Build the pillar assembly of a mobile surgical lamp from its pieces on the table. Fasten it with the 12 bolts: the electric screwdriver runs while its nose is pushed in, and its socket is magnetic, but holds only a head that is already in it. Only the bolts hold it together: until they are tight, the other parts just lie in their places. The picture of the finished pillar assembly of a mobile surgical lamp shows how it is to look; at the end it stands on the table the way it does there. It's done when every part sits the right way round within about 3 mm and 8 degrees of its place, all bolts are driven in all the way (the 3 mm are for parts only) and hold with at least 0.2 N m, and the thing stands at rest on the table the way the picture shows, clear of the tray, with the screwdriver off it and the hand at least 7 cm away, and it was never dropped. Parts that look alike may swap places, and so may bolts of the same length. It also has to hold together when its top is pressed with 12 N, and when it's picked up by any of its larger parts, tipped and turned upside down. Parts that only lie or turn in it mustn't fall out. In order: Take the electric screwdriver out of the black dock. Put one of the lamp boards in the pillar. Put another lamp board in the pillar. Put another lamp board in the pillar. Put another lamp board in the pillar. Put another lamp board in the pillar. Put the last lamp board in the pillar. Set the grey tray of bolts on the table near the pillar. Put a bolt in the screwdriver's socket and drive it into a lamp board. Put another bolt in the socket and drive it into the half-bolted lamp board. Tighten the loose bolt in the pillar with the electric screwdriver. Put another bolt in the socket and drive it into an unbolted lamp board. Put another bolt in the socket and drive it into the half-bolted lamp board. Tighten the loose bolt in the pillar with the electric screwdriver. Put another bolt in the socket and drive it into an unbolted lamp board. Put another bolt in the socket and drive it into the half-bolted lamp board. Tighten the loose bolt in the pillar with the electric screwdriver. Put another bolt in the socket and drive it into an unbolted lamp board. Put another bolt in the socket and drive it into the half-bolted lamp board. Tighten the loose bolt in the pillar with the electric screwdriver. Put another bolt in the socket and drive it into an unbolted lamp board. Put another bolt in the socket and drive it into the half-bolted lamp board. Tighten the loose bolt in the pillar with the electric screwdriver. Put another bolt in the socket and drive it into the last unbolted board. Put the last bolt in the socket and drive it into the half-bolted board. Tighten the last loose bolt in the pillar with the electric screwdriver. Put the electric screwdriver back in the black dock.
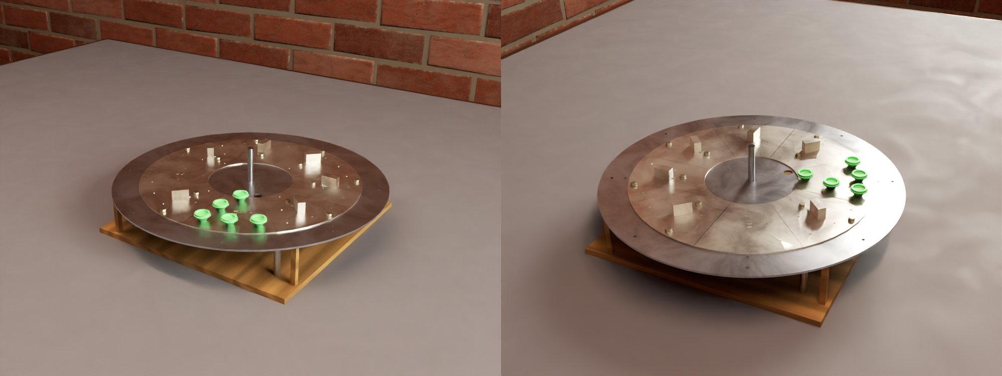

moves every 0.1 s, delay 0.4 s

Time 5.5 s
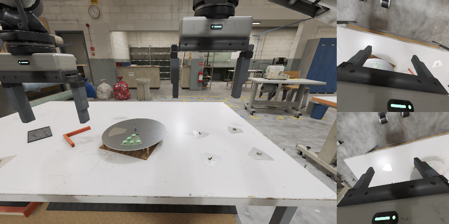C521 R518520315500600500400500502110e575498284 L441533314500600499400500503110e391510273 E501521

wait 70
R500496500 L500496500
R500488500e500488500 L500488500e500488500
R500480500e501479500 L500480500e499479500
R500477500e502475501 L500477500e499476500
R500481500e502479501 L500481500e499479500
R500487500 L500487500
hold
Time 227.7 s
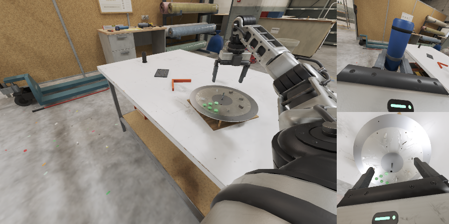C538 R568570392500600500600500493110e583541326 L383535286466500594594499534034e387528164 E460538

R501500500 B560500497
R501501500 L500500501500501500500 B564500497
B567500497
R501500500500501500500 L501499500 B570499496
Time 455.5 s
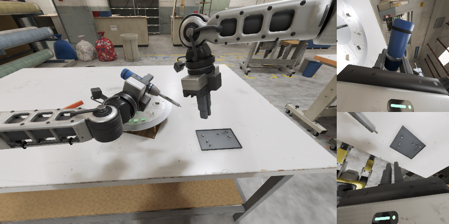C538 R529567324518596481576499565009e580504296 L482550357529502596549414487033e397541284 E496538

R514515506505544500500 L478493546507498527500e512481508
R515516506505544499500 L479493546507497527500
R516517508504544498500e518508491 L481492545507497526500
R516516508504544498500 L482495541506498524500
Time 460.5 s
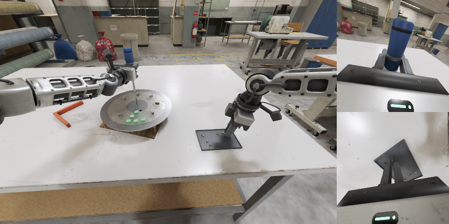C538 R556597336482598506469500405009e611522280 L459554408520500598598500480033e412535294 E496538

R500503500 L502500500
hold
R500501500 L501500501
hold
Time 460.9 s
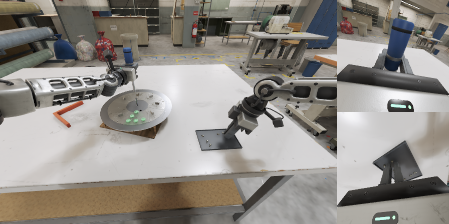C538 R555599336474596508469500405009e613524278 L459555407519500598598500481033e412535294 E496538

L499501501
L499501501
L499502501
L499503501
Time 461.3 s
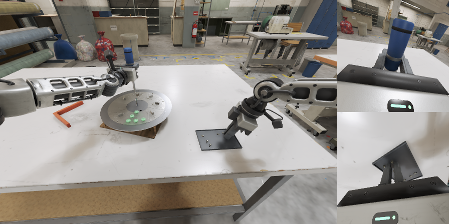C538 R556600336474596508469500405009e613525278 L459555408520500598598499480033e413535294 E496538

hold
L499503500
L499503499
L500503499
hold
L501504500
L501504501
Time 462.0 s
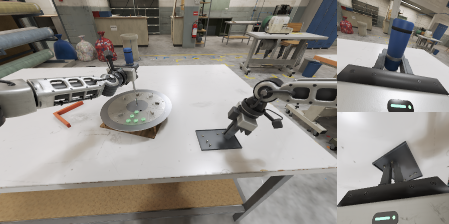C538 R555600336474596508469500405009e613525278 L459555408520500598598499480033e412536294 E496538

hold
L500503501
hold
L500503500
hold
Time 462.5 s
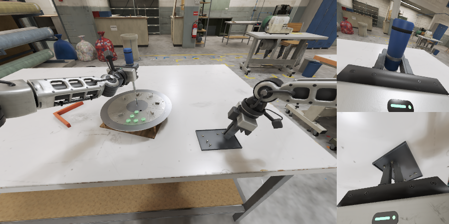C538 R556600336474596508469500405009e613525278 L459555408519500598598499481033e413536294 E496538

hold
hold
hold
hold
L500503500
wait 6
L500502500
L499501500
L499499500
L500497500
L500496500
L500494500
hold
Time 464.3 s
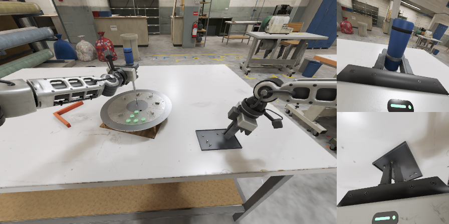C538 R555600336474596508469500405009e613525278 L459555408520500598598499480033e412536294 E496538

hold
hold
hold
hold
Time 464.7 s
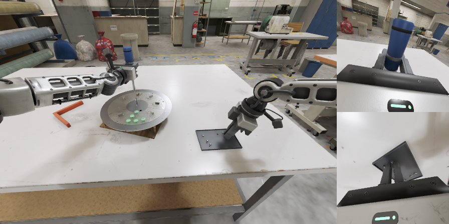C538 R556600336474596508469500405009e613524278 L459553408520500598598500480033e412534294 E496538

hold
hold
hold
hold
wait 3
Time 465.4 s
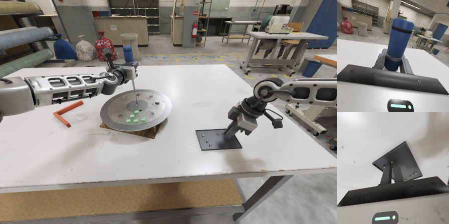C538 R556600336474596508469500405009e613524278 L459553408520500598598500480033e412534294 E496538

hold
hold
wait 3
L500500500
L500501500
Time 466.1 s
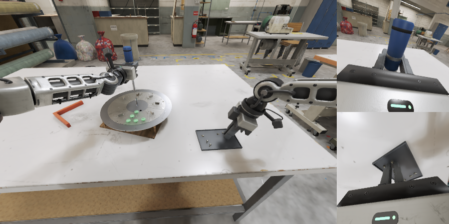C538 R556600336474596508469500405009e613525278 L459553408520500598598500480033e412534294 E496538

hold
L500501501
L500502501
L500502500
L499501499
L500500499
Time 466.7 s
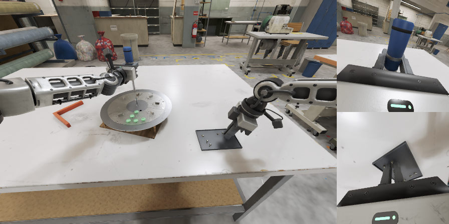C538 R556600336474596508469500405009e613525278 L459554408520500598598500480033e412535294 E496538

L501500498
hold
L501500500
hold
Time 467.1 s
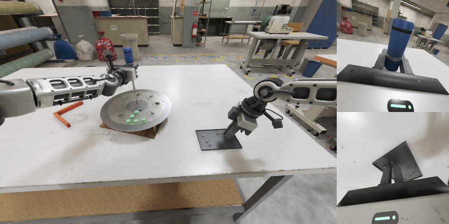C538 R556600336474596508469500405009e613525278 L459555408520500598598500480033e412536294 E496538

L501500501
L500501501
hold
L500501501
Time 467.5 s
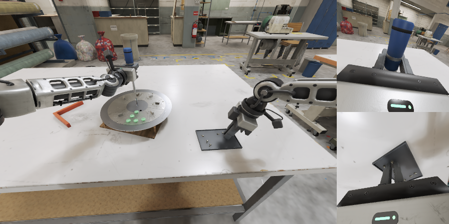C538 R556600336474596508469500405009e613525278 L459555407519500598598500481033e412535294 E496538

L499501502
hold
L499500500
L500499499
